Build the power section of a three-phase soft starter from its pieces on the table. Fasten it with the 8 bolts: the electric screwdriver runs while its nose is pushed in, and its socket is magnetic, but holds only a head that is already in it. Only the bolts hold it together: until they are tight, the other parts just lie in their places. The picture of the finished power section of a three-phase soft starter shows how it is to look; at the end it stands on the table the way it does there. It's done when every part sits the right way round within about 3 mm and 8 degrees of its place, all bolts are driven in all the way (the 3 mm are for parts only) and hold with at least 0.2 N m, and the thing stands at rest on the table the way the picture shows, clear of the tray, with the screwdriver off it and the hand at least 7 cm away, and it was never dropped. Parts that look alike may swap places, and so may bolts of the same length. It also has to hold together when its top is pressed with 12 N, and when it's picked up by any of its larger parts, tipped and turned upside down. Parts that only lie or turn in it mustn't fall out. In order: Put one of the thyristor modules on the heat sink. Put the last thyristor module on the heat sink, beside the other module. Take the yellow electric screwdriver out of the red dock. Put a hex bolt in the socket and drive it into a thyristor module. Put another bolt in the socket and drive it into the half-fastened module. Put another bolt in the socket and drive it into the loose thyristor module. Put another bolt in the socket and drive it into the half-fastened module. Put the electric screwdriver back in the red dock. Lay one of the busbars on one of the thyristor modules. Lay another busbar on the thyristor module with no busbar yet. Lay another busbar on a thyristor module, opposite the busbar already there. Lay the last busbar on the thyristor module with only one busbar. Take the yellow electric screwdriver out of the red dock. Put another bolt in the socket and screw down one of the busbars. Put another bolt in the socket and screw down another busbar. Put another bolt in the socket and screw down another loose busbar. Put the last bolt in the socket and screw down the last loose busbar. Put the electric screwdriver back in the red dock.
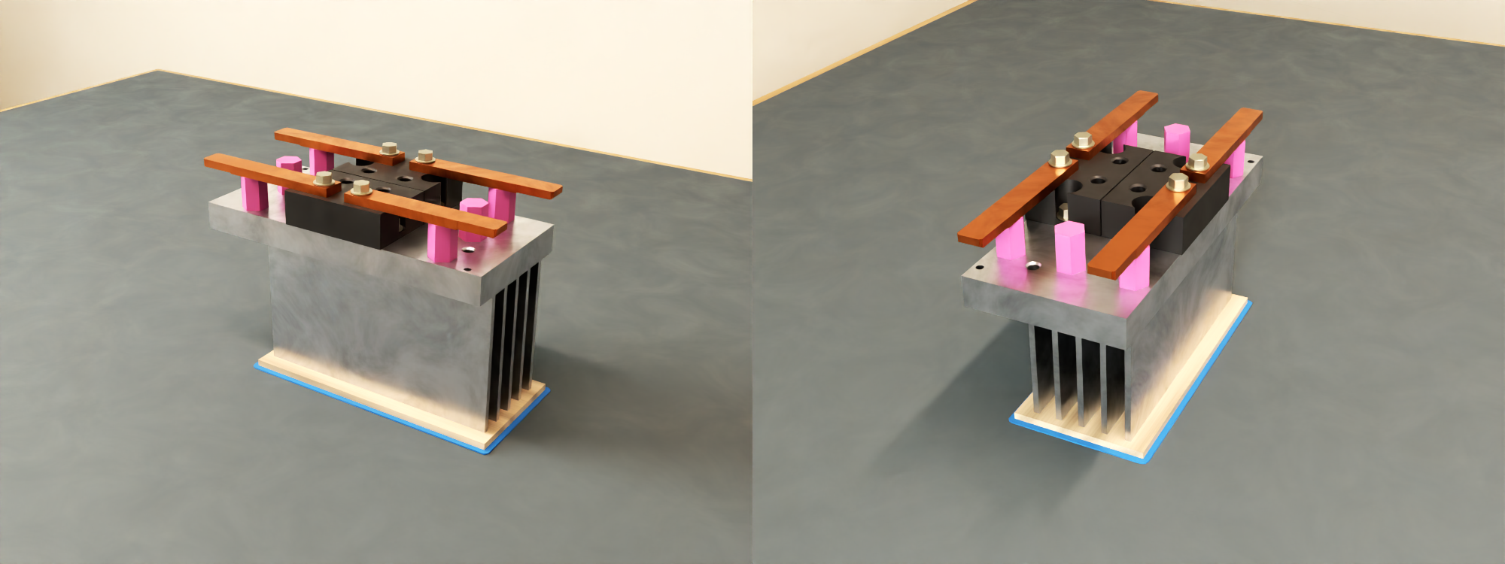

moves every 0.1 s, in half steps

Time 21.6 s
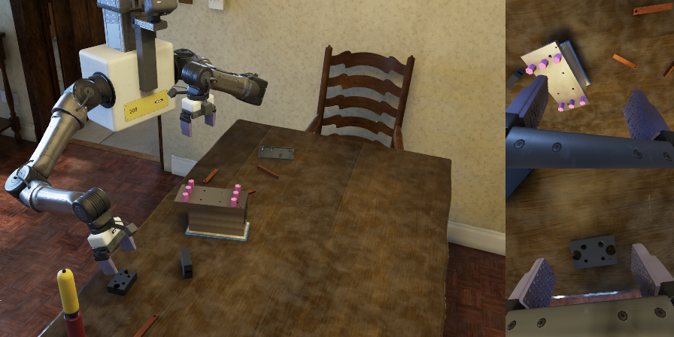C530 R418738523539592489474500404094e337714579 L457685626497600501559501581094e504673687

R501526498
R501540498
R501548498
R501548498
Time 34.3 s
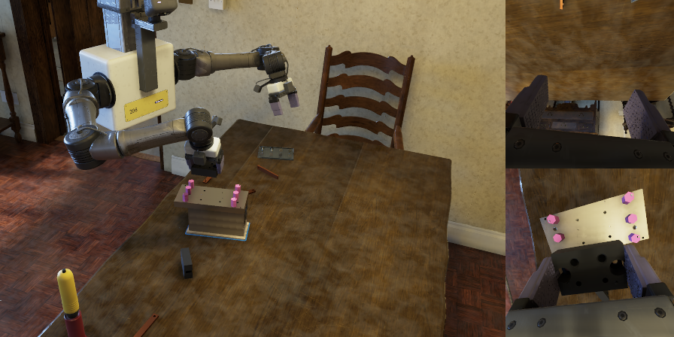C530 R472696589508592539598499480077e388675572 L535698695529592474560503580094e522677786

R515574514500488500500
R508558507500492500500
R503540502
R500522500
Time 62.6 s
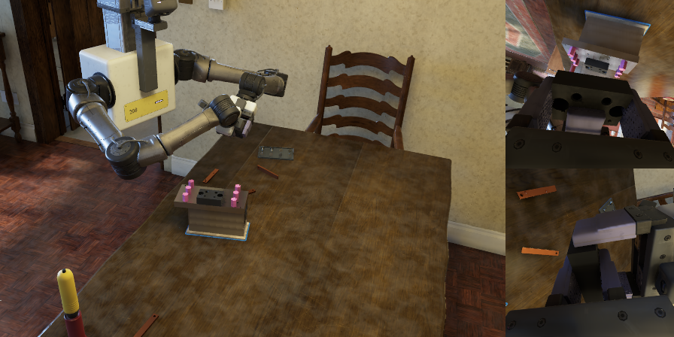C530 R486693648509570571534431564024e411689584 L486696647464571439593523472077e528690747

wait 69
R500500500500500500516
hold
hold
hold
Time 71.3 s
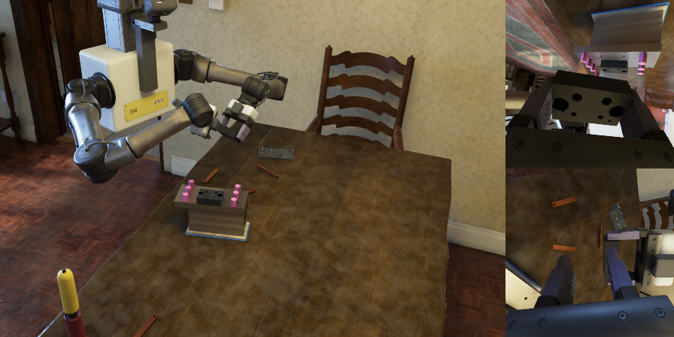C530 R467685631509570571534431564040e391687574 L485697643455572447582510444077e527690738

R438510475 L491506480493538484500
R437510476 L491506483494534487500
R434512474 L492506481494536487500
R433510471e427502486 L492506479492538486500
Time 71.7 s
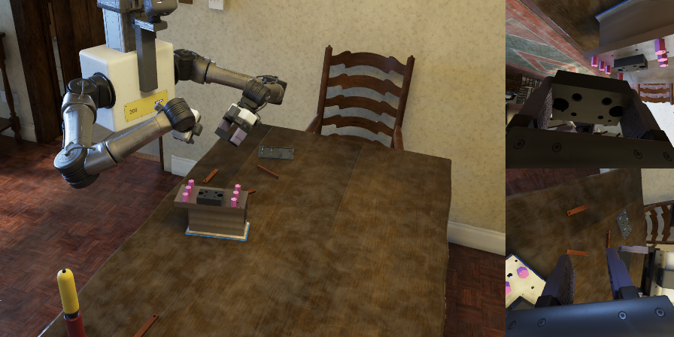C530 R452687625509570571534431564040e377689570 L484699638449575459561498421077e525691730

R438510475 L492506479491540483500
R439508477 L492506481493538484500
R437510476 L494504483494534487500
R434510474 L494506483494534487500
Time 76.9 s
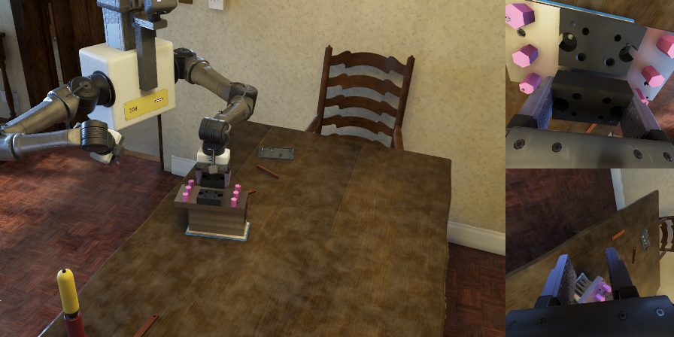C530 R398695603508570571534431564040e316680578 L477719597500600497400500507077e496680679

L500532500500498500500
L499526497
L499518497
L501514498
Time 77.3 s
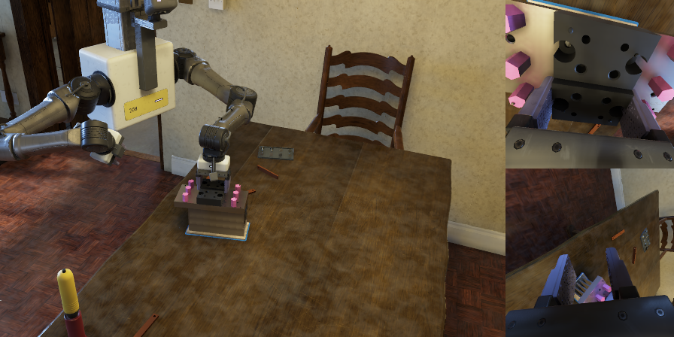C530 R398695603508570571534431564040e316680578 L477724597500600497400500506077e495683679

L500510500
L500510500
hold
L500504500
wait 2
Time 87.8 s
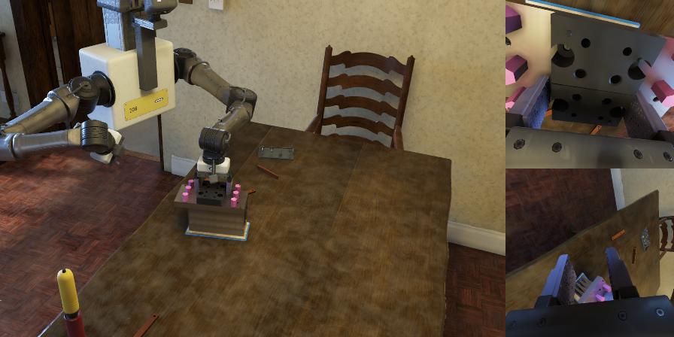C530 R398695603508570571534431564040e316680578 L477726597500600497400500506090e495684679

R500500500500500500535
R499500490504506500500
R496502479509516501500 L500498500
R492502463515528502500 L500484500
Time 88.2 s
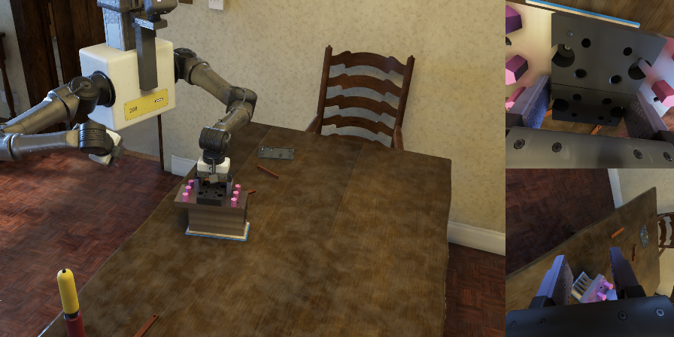C530 R398695601512568572537429560053e314679579 L477726597500600497400500506090e495684679

R490500450521538503500 L500464500
R490500438527544502500 L500442500
R491502434527546502500 L502432504
R491502441524542503500 L509440520497494501500
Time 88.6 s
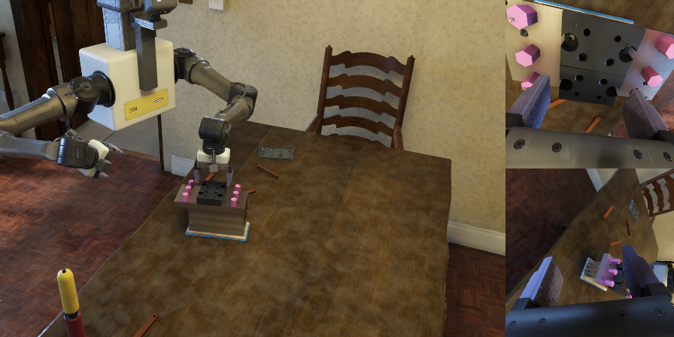C530 R397695590532555577552422534075e307674584 L477716597500600497400500506090e496679679

R494502452520534502500 L520458537494488499500
R495502457520532502500 L529474553492484498500e555490552
R496502453520534502500e484488511 L532484559491482499500
R493500446521538503500 L531488561491480499500e555502564
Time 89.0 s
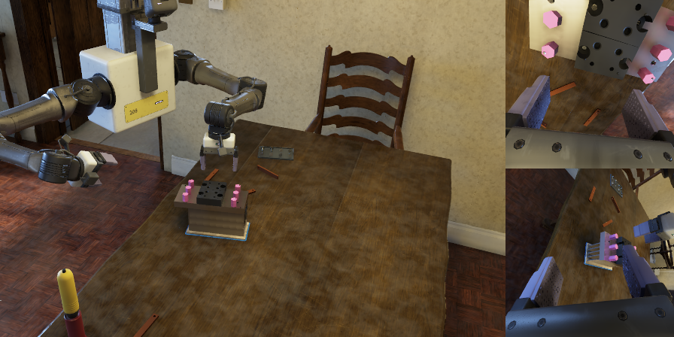C530 R397695580550545574559420508075e303673586 L483709607502600491400501496090e506677689

R492498444521538503500e486474512 L530486558489480498500
R490506450521534503500 L529494557492482498500e541512560
R494500456518530501500e490478508 L530486558492482498500
R493504449520534502500 L530494558492482498500e537508562
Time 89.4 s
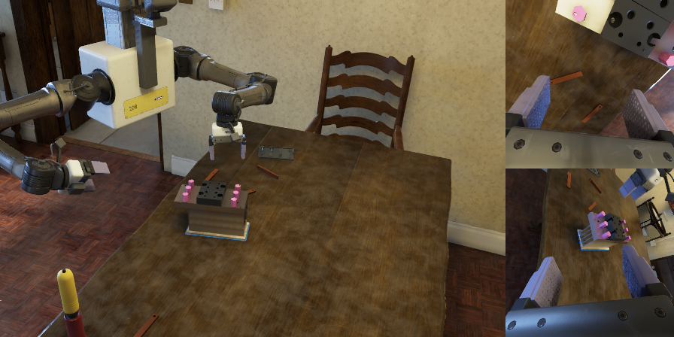C530 R396694569567536565560422482075e301667588 L489706619505599485402502482090e515678702

R492504444523540504500 L532490563490480497500
R491500445521538503500 L532482563491480495500
R493504449520534502500 L530488558493482496500
R491504453518532501500 L529490557493482496500
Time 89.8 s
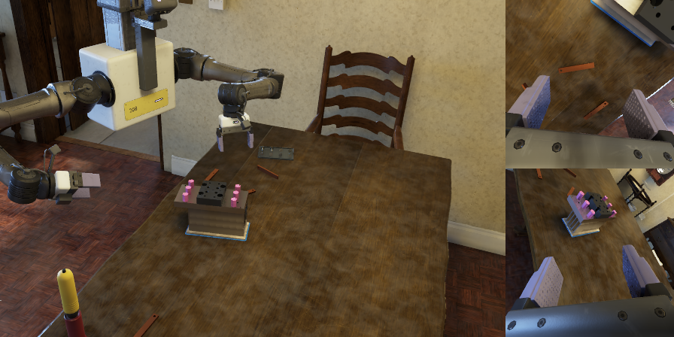C530 R395695559580529553554427458075e299667590 L495704631510597480405504470090e522678715

R491502453520532502500 L530490558493482496500
R491502445521536503500 L532488559491482495500
R490504438521540503500 L534488560491480495500
R490504443520536502500 L533488562491480495500
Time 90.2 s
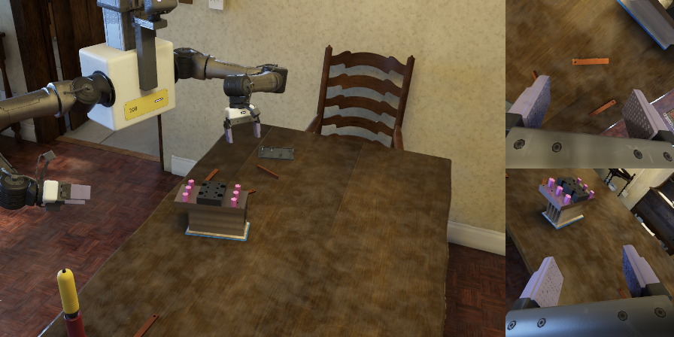C530 R393695545591524533540437434075e298666591 L502701645517595475410505456090e526677729

R491504453517532503500 L531488561492480493500
R490504450520534502500 L530488558494482494500
R488504442521538503500 L529488557494482494500
R488504442521538503500 L531488561492482493500
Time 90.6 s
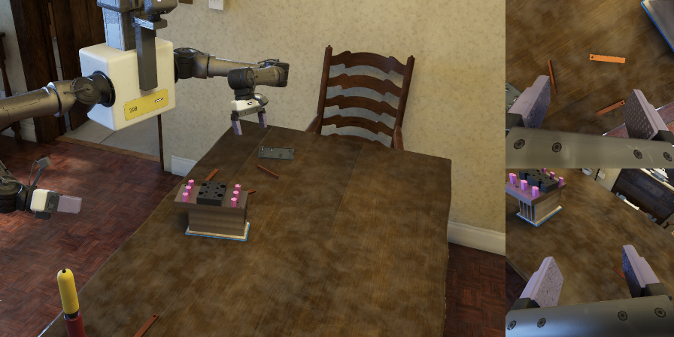C530 R391696534596523512523449417075e297665591 L509698658524593473417506444090e528677742

R490504447520536502500 L534486567492480493500
R490504450520534502500 L531488561494482494500
R489504452520532502500 L524492545496486495500
R487504443520534502500 L513496522498492496500
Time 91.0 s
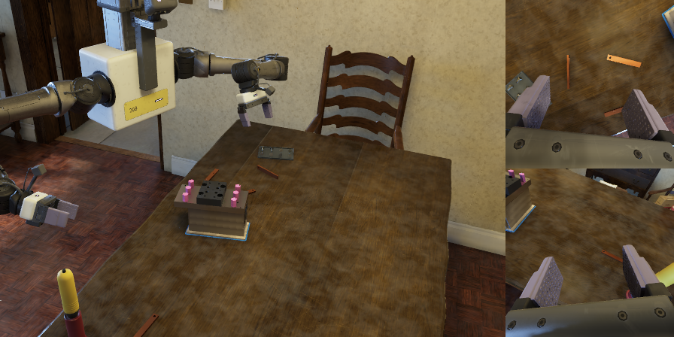C530 R389697522597525492502462408075e298665591 L515695670532590472425506434090e529676755

R486506438521540503500
R487506443521538503500
R487504452520532502500 L500500500
R487504452518532501500
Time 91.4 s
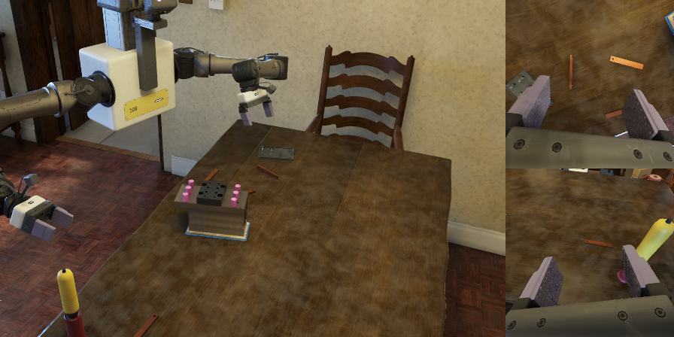C530 R387698511592529474481474405075e299665590 L515695671533590472426506433090e529676756

R485506444520536502500
R483508439523540504500
R482508438526542504500
R486508442523540504500e518514485
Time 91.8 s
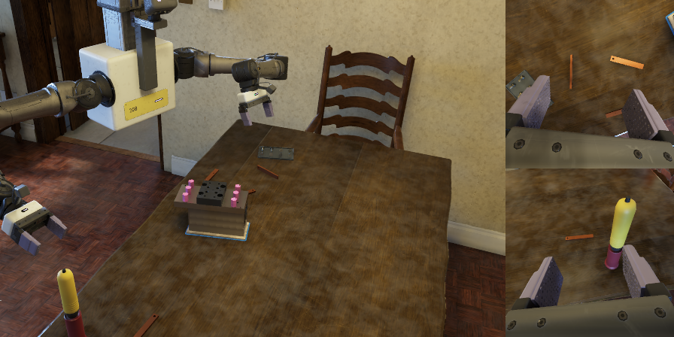C530 R383700499582536456458487410075e302666588 L515695671533590472426507433090e529676756

R492510451517532503500
R500510458513524501500
R502512462512520500500e520574486
R510516468
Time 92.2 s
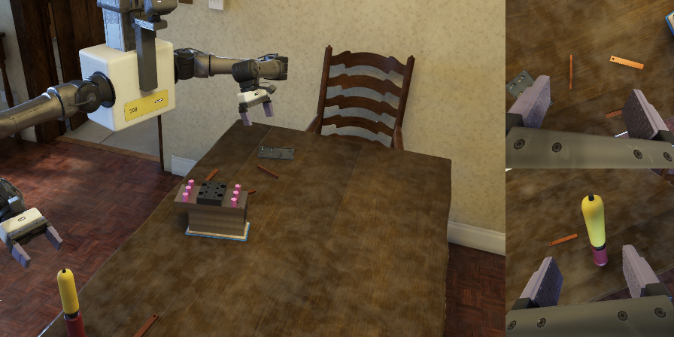C530 R382702487570544444439498421075e305676585 L515695671533590472426507433090e529676756

R516514477502506501500
R513512489
hold
hold
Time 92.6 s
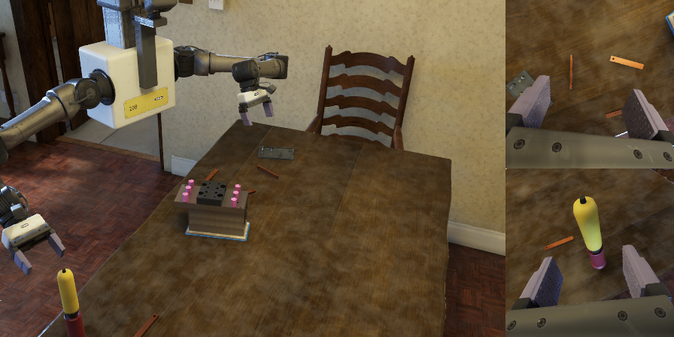C530 R384704484569545443437498423075e309685583 L515695671533590472426507433090e529675756

R500500500
hold
hold
hold
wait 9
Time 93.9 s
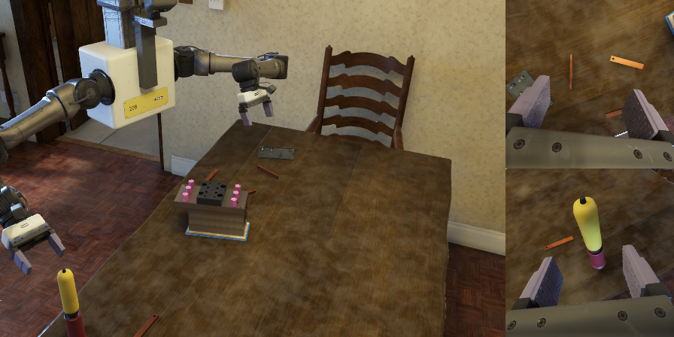C530 R384704484569545443437498423075e309685583 L515695671533590472426507433090e529675756

R510506492
R520516482
R535528469
R544532461
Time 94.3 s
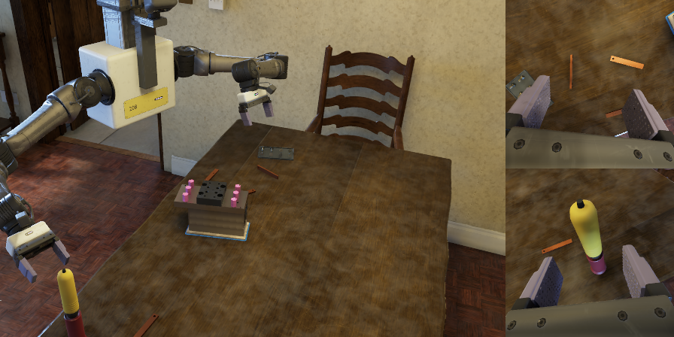C530 R388708480569545443437498422075e315691581 L515695671533590472426507433090e529675756

R550534460
R546532462
R539530465
R537528466
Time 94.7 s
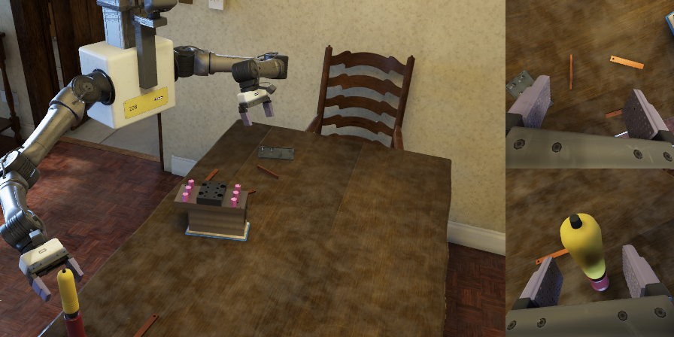C530 R398714472569545443437498422075e331700576 L515695671533590472426507433090e529675756

R535522470
R530520474
R519512484
hold
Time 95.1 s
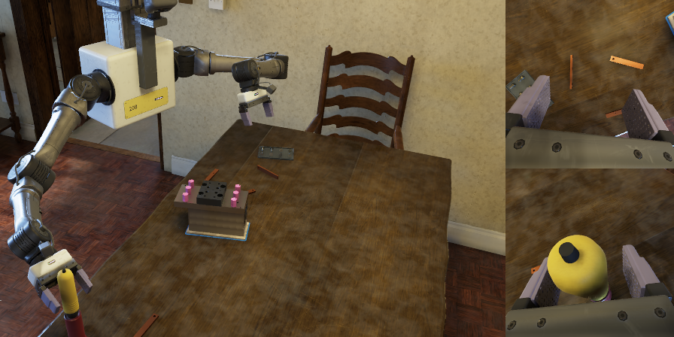C530 R403718467569545443437498422075e343701573 L516695671533590472426507433090e529675756

hold
R497502501500500500460
R500502500500500500460
R500500500500500500460
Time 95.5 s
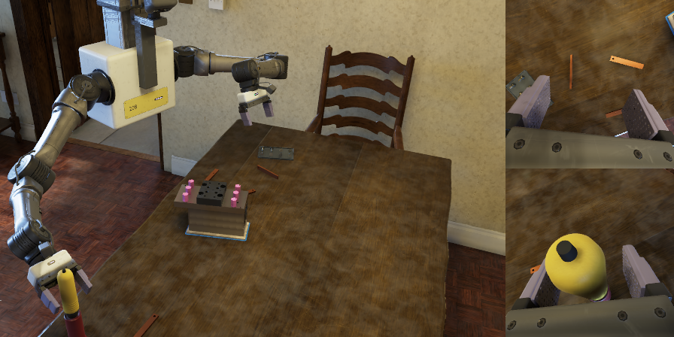C530 R403718467569545443437498422075e344701573 L515695671533590472426507433090e529675756

hold
R500500500500500500460
R500500500500500500460
R500500500500500500467
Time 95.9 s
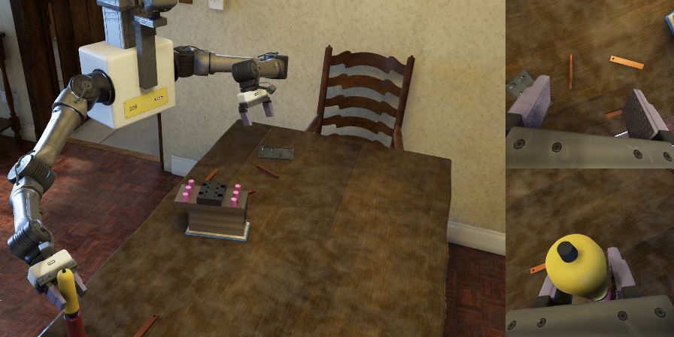C530 R403718467569545443437498422039e344701573 L515695671533590472426507433090e529675756

hold
hold
hold
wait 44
R500496500 L502504504499494502504
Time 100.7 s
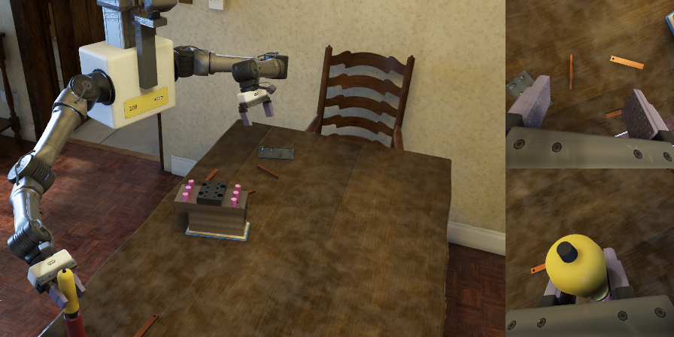C530 R403718468569545443437498422035e344701573 L516695671533590472426506433090e529675756

R500486500 L507508509500486504500
R500472500 L511516516499474509500
R499458497 L519524523497462512500
R498444499 L525534532495450516500
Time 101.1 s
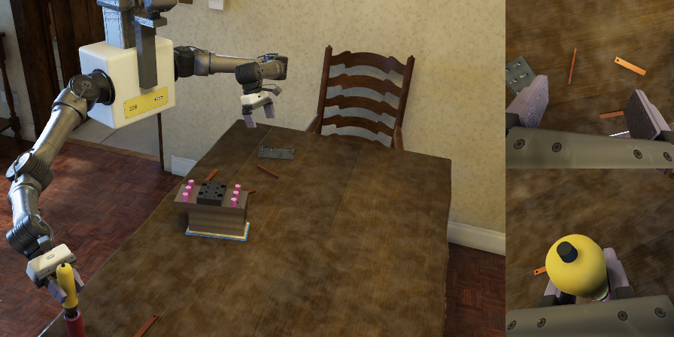C530 R403712467569545443437498422035e343699573 L519699676532592478442501419094e528677759

R499432502 L531542542496436519500
R500424500 L532548547496428519500
R499420497 L532550552499422518500
R499420497 L530548555500422516500
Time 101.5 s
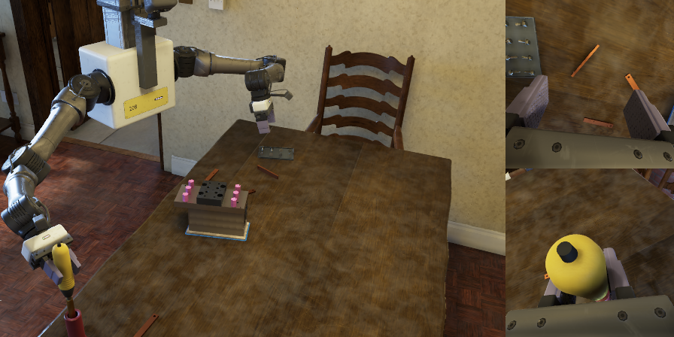C530 R403697468569545443437498422035e342693572 L524710688528596492490494401094e527682767

R501422498 L529548557499420513500
R508424507499498497500 L528548559500420512500
R512428519498494499500 L524548561501420510500
R519442535500488500500 L520546563502420508500
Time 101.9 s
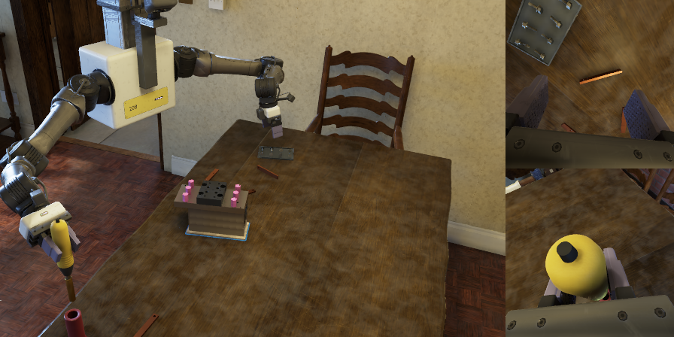C530 R404682470570544444439498421035e342687570 L528720702520598506546496411094e524686776

R526460546500484500500 L519544565503420507500
R536476557500480500500 L517538561505426503500
R543484568500476500500 L514532555506436501500e488498535
R544484571500476500500 L510526546504448500500
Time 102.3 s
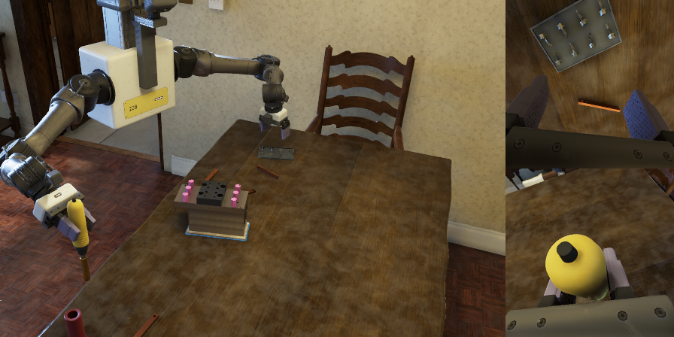C530 R412677483577545455451498413035e338687571 L529727714512598517583499445094e521687784

R540486566500478500500 L507520535503460499500
R538486565501478498500 L504518533503464499500
R539486568501476498500 L504520535505460499500
R539486570500476500500 L504520540507454500500
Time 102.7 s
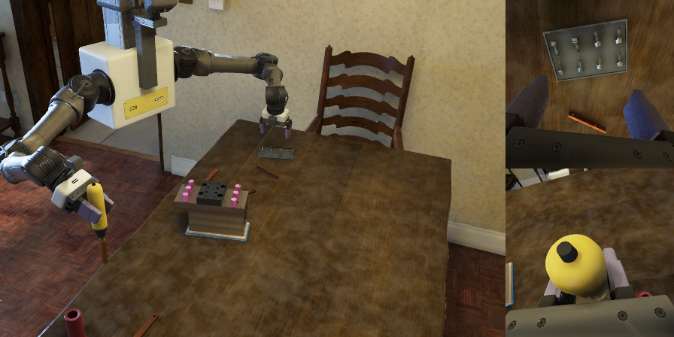C530 R421675497584544468465498406035e335688572 L529731721507597523596500471094e519687789

R539486570500476500500 L505520543508452498500
R539484568500476500500 L505518538507458497500
R539486568500476500500 L504514528504470498500
R540486569500476500500 L502508515503482499500
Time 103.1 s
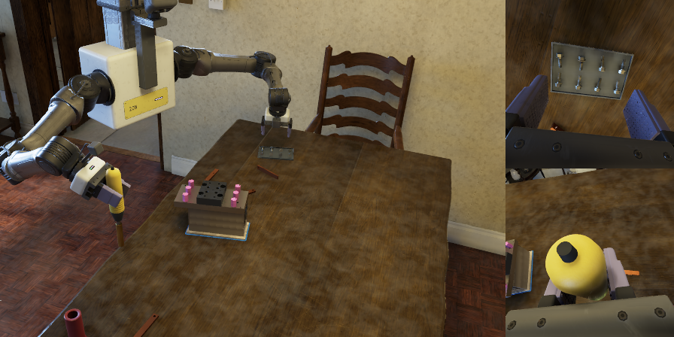C530 R429672512588545482481498402035e334689572 L529735728501596528600499497094e517687794

R541486571500476500500
R540484569500476500500
R536486564501478498500
R536486564501478498500
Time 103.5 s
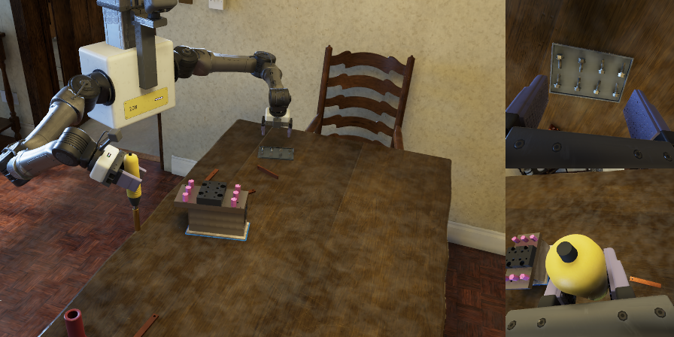C530 R437670526590544497497498400035e337690572 L529735728501596528600499499094e517687794

R541484571500476500500
R540484573500476500500 L500500500
R535486566500478500500
R535486563500478500500
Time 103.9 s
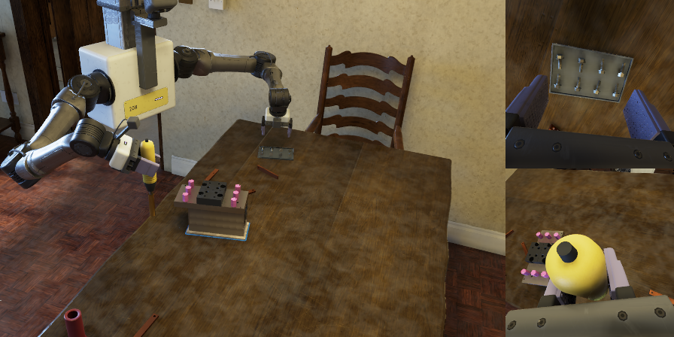C530 R445667541589544511513498401035e341691571 L529735728501596528600499499094e517687794

R539484570500476500500
R540484573500476500500
R535488566500478500500
R533486562500478500500
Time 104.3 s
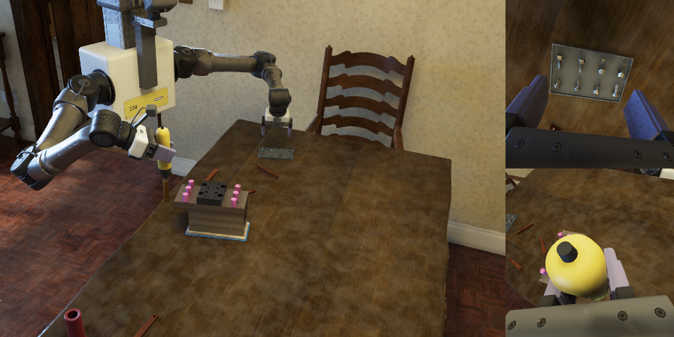C530 R453665555586545525529498404035e349692570 L529735728501596528600499499094e517687794

R537484571500476500500
R537482574500476500500
R535486566500478500500
R535486563500478500500
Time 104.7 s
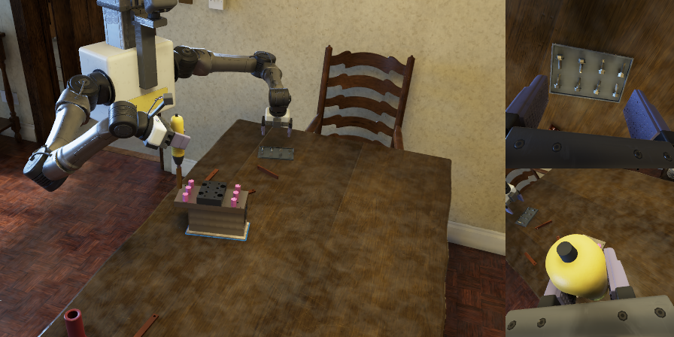C530 R461662570580545539544498410035e358692569 L529735728501596528600499499094e517687794

R539484570501476498500
R543484580500474500500
R542484581500472500500
R537484571500476500500
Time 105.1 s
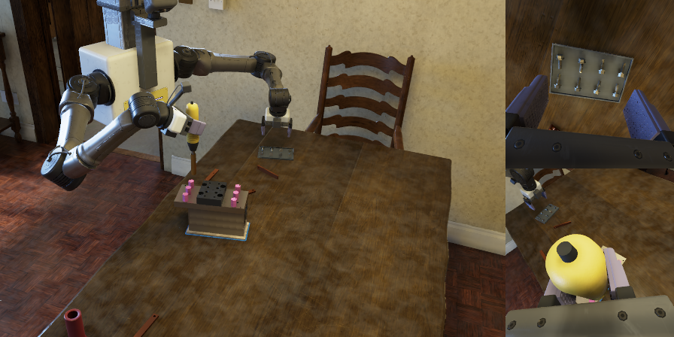C530 R469659587572545553560498420035e370692570 L529735728501596528600499499094e517687794

R528488554500482500500
R517492534500490500500
hold
hold
